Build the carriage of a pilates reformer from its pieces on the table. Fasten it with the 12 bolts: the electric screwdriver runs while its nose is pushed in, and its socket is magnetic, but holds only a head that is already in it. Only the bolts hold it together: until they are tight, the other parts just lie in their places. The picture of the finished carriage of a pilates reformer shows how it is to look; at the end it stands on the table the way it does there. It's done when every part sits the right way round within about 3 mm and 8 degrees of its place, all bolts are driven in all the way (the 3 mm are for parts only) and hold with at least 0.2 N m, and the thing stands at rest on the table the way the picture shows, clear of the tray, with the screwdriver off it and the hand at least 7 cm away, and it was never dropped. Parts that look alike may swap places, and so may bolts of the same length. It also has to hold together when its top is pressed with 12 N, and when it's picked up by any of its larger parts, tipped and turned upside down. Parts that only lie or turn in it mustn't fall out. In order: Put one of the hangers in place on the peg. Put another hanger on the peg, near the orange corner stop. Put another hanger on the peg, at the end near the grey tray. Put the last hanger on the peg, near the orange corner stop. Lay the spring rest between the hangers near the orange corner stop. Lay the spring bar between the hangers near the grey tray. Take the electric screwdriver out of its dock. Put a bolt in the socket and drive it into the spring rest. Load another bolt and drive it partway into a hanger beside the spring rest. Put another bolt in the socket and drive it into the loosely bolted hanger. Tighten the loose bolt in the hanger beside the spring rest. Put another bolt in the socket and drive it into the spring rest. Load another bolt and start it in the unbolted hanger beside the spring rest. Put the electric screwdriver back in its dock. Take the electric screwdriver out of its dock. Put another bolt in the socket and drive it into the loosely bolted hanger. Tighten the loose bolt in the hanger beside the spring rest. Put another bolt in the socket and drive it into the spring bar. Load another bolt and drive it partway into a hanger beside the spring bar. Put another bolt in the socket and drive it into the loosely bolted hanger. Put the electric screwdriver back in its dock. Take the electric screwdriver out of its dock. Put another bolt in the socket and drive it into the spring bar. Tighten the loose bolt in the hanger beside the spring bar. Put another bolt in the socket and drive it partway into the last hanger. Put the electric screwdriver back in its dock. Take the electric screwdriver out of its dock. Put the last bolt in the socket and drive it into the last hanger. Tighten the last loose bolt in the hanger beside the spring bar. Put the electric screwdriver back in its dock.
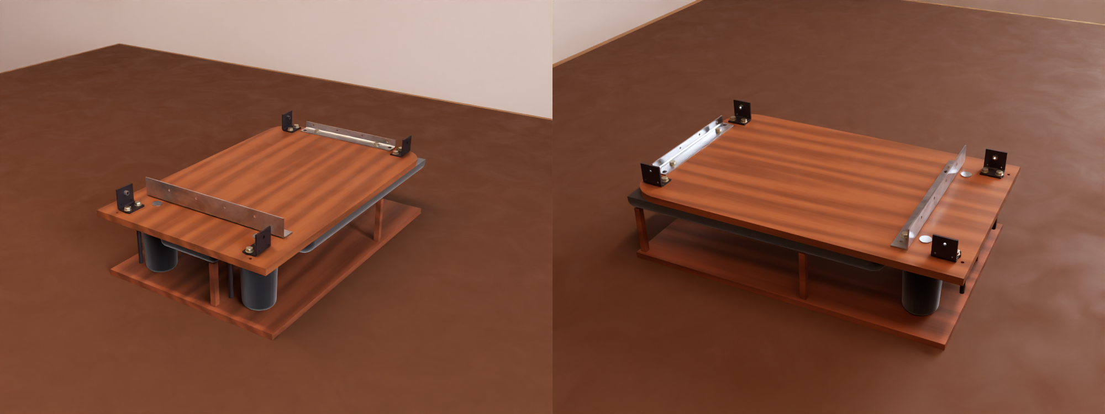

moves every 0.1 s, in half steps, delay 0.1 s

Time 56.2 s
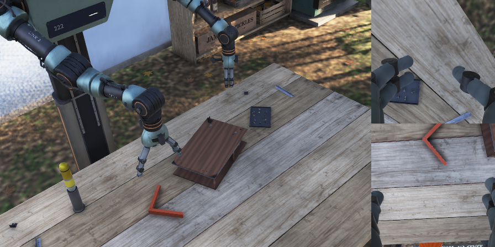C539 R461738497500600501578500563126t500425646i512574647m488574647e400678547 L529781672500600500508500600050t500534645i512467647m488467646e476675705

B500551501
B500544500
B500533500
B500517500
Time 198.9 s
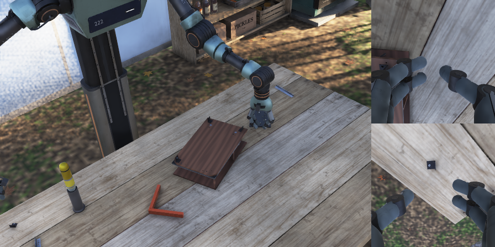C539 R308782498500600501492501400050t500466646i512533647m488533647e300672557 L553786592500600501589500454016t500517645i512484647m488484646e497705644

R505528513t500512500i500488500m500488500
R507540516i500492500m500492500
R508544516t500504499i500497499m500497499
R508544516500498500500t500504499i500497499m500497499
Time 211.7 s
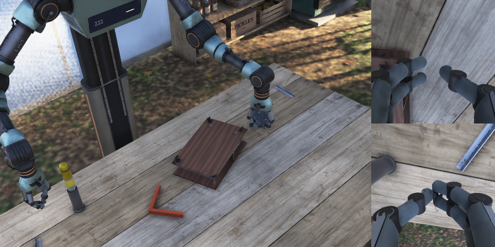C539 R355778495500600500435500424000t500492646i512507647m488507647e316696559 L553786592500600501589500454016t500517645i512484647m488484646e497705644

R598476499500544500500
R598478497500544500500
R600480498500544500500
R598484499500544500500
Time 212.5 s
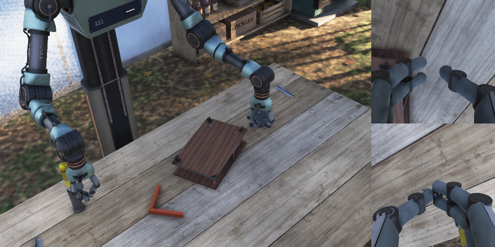C539 R399770494501600500402501482000t500492646i512507647m488507647e355713559 L553787592500600501589500454016t500517645i512484647m488484646e497706644

R600492504499544502500
R599494502498544499500
R601496501498544499500
R599498502500542500500
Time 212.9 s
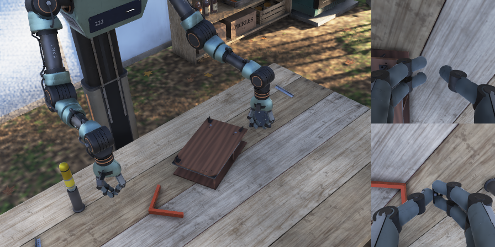C539 R422769494500600500401500516000t500492646i512507647m488507647e377712558 L553787592500600501589500454016t500517645i512484647m488484646e497706644

R597500501500542500500
R587504499498538499500
R560508501498526499500
R536510502498516499500
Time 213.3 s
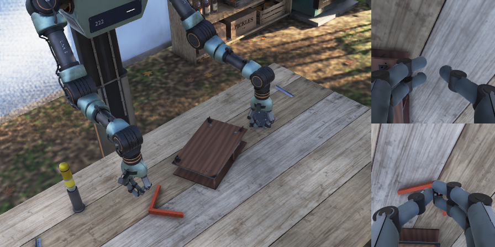C539 R442770493500600500410500544000t500492646i512507647m488507647e393705555 L553787592500600501589500454016t500517645i512484647m488484646e496706644

R514506502
hold
hold
R497498501501502498500
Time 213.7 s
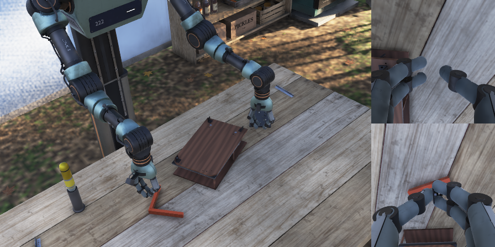C539 R445771493500600499412500548000t500492646i512507647m488507647e395704555 L553787592500600501589500454016t500517645i512484647m488484646e496706644

hold
R497498501500500500500
hold
hold
hold
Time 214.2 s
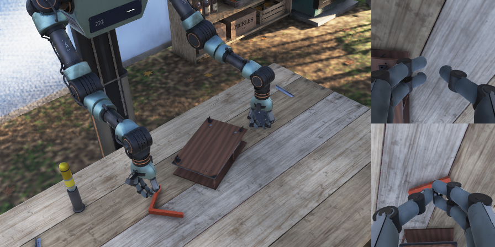C539 R445771493500600500413500549000t500492646i512507647m488507647e395704555 L553787592500600501589500454016t500517645i512484647m488484646e497706644

hold
B500503500
B500512500
B500524500
R504494506 B500536500
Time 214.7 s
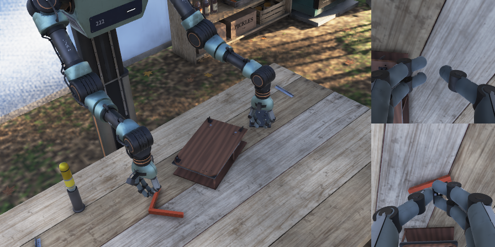C539 R448772495501600500413501549000t500492646i512507647m488507647e399704558 L556786594501600501589500454016t500517645i512484647m488484646e500706647

B500545500
B501552500
B501558499
B501563499
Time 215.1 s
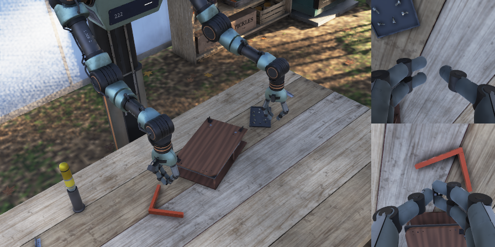C539 R467771510500600500413500549000t500492646i512507647m488507647e416704572 L575787609500600501589500454016t500517645i512484647m488484646e518706661

B500565499
B500564500
B501561500
B501555500
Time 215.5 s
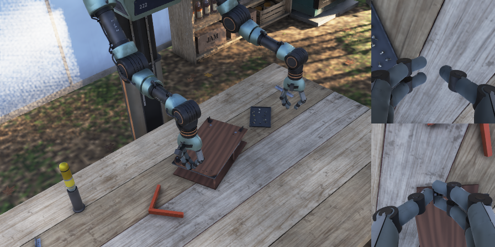C539 R488771528500600499413500549000t500492646i512507647m488507647e438704590 L596787627500600500589500454016t500517645i512484647m488484646e539706678

B500549500
B500540500
B501530500
B500517500
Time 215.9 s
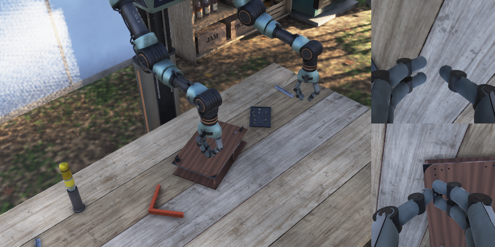C539 R503771539500600499413500549000t500492646i512507647m488507647e452704601 L611787638500600500589500454016t500517645i512484647m488484646e554706690

hold
hold
hold
hold
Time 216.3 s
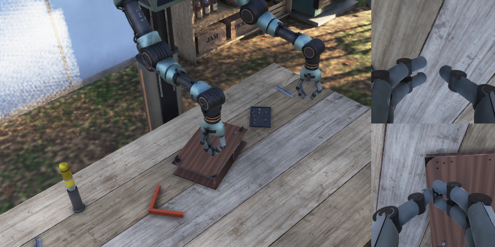C539 R502771540500600500413500549000t500492646i512507647m488507647e453704602 L610786639500600501589500454016t500517645i512484647m488484646e555706691

hold
hold
hold
hold
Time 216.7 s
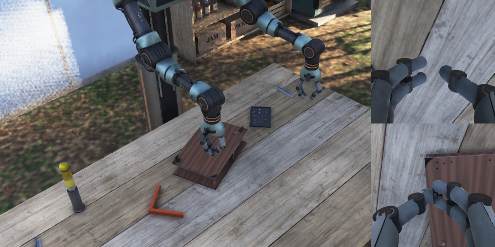C539 R504771540500600500413500549000t500492646i512507647m488507647e453704602 L611787639500600500589500454016t500517645i512484647m488484646e555706691

hold
hold
hold
hold
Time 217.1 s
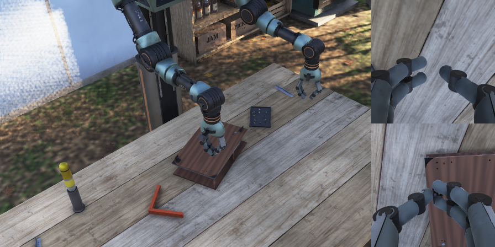C539 R503771540500600500413500549000t500492646i512507647m488507647e453704602 L611787639500600501589500454016t500517645i512484647m488484646e555706691

hold
hold
R497508501e503506497 L497508501e502506494
R497524501e503524497 L497524501e502524494
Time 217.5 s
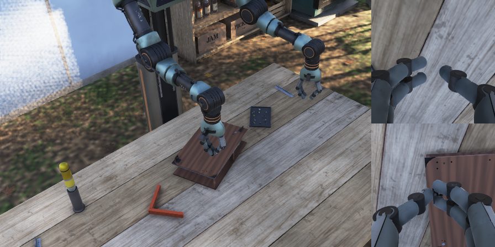C539 R503772540500600500413500549000t500492646i512507647m488507647e453705602 L611788639500600500589500454016t500517645i512484647m488484646e555706691

R499538502e503538497 L497536501e502538496
R499540502e503540497 L499538502e502540496
R499530502e503532497 L499532502e503532497
R497516501 L499518502
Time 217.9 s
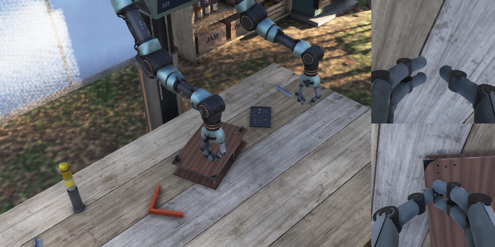C539 R503781540500600500413500549000t500492646i512507647m488507647e453714602 L611796639500600501589500454016t500517645i512484647m488484646e555715691

hold
hold
hold
hold
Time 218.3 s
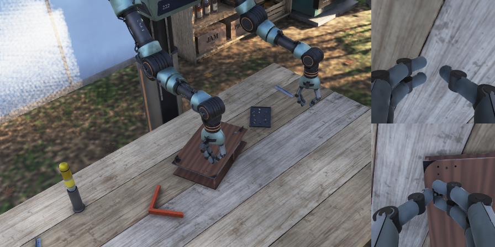C539 R503781540500600500413500549000t500492646i512507647m488507647e453714602 L611797639500600501589500454016t500517645i512484647m488484646e555715691

L497498501
hold
hold
hold
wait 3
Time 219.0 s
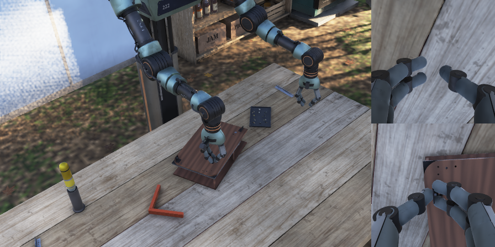C539 R503781540500600500413500549000t500492646i512507647m488507647e453714602 L611797639500600501589500454016t500517645i512484647m488484646e555715691

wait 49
R496502500
R491516490500502500500
R486530481
R489536485
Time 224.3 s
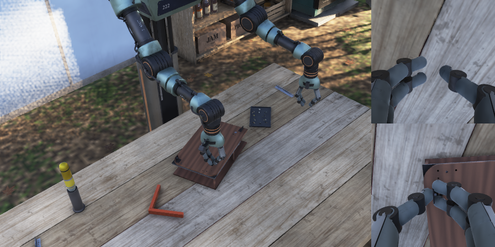C539 R502785538500600500413500550000t500492646i512507647m488507647e453712600 L611797639500600500589500454016t500517645i512484647m488484646e555715691

R492536492
R496524498
R497512501
hold
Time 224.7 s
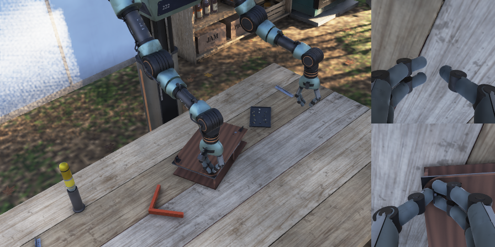C539 R501791536500600500413500550000t500492646i512507647m488507647e454710597 L611797639500600501589500454016t500517645i512484647m488484646e555715691

R497500503
hold
Rt500503499
hold
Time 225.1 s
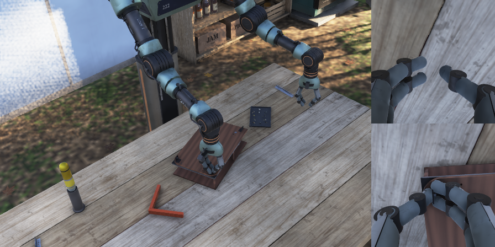C539 R501792536500600500413500550000t500494645i512506646m488506646e454710597 L611797639500600501589500454016t500517645i512484647m488484646e555715691

hold
Ri500498499m500498499
hold
Rt500499500i500501500m500501500
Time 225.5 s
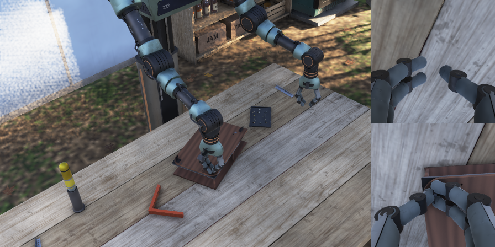C539 R501791536500600500413500550000t500495645i512505646m488505646e454710597 L611797639500600501589500454016t500517645i512484647m488484646e555715691

Rt500492500i500507500m500507500
Rt500488501i500510501m500510501
Ri500509500m500509500
hold
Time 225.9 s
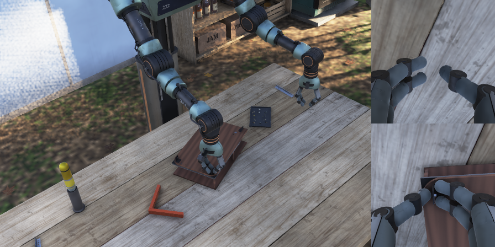C539 R501792536500600500413500550011t500485646i512513646m488513647e454710597 L611797639500600501589500454016t500517645i512484647m488484646e555715691

Rt500498500i500503500m500503500
hold
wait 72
R499490502
R499478502
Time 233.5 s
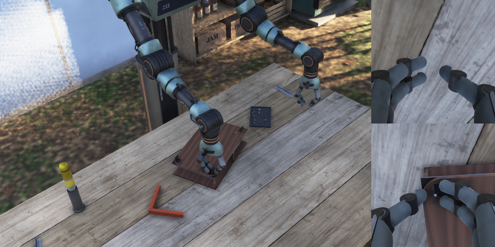C539 R501791536500600500413500550016t500483646i512516646m488516646e454710597 L611797639500600501589500454016t500517645i512484647m488484646e555715691

R497468503
R497462503
R497464501
R497470501
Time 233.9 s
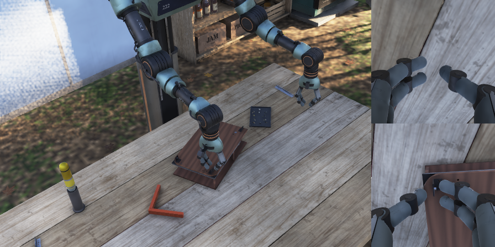C539 R501785536500600500413501550016t500483646i512516646m488516646e453712599 L611797639500600501589500454016t500517645i512484647m488484646e555715691

R499480502
R499492502
hold
hold
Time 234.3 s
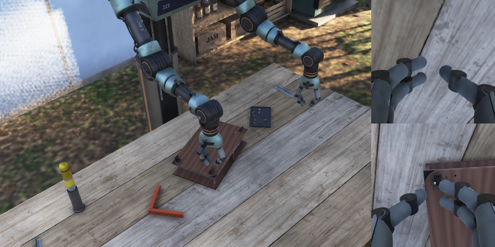C539 R501782536500600500413500550016t500483646i512516646m488516646e452712599 L611797639500600501589500454016t500517645i512484647m488484646e555715691

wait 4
R497496501 L497496501
R497486501e501490498 L497486501e502490496
R497470503e503474499 L499468502e502472496
R498454504e503454499 L498454504e503452497
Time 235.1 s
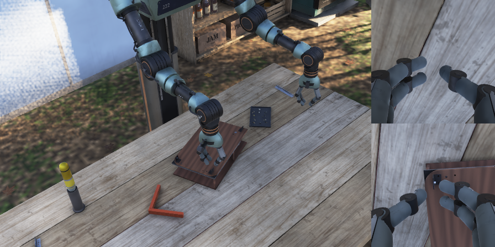C539 R501779536500600500413500550016t500483646i512516646m488516646e452710599 L611794639500600501589500454016t500517645i512484647m488484646e555713691

R499446502e503442497 L497446503e502442494
R499442502e503436497 L497442503e503436493
R497444501e503436497 L497444501e503434493
R497452501e503438499 L497452501e503436493
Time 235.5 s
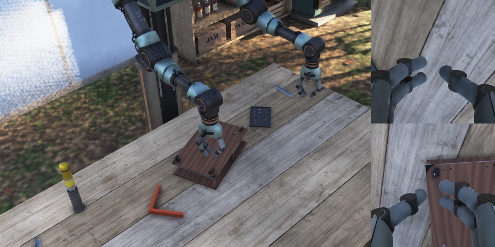C539 R501767536500600500413500550016t500483646i512516646m488516646e452700599 L611782639500600501589501454016t500517645i512484647m488484646e555703691

R497464503e503448499 L497462501e503446493
R497482503e503466499 L497480503e502464494
hold
hold
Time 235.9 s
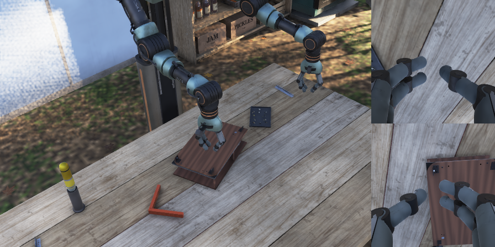C539 R501763536500600500413500550016t500483646i512516646m488516646e452693599 L611777639500600501589500454016t500517645i512484647m488484646e555696691

hold
hold
hold
hold
hold
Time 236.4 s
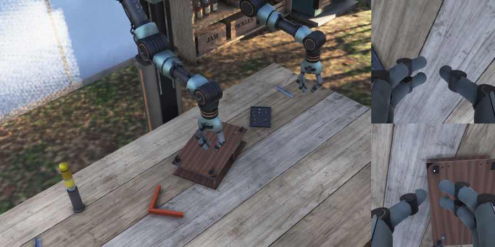C539 R501762536500600500413500550016t500483646i512516646m488516646e452694599 L611777639500600501589500454016t500517645i512484647m488484646e555697691

hold
hold
L498496504500494500500t500508500i500493499m500492500
L497494507500482500500t500516500i500484499m500484500
L495494513500466500500t500515500i500485500m500484500
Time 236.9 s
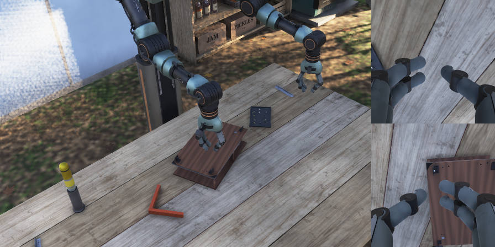C539 R501763536500600500413500550016t500483646i512516646m488516646e452693599 L611777640500600501591500459030t500524645i512477646m488477646e554697692

L493496517500450500500t500510500m500490500
L492498520500440500500
L493498523500434500500i500498500
L492498525500434500500
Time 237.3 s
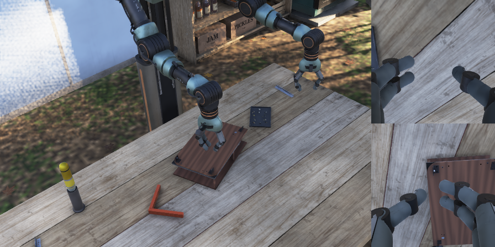C539 R501762536500600500413500550016t500483646i512516646m488516646e452693599 L610777643500600501600500501049t500534645i512468647m488468646e553700696

L495498524500434500500
L495498524500434500500
L493498521500434500500
L492500520500436500500
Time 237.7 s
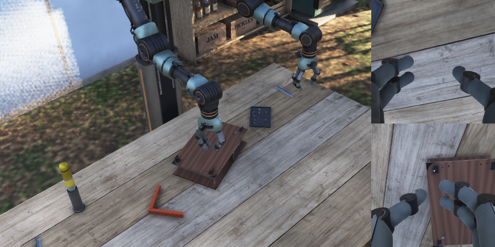C539 R501763536500600500413500550016t500483646i512516646m488516646e452693599 L609777648500600500587500550050t500534645i512467647m488467646e552702701

L493498521500436500500
L493498523500434500500
L493498521500434500500
L493498521500434500500
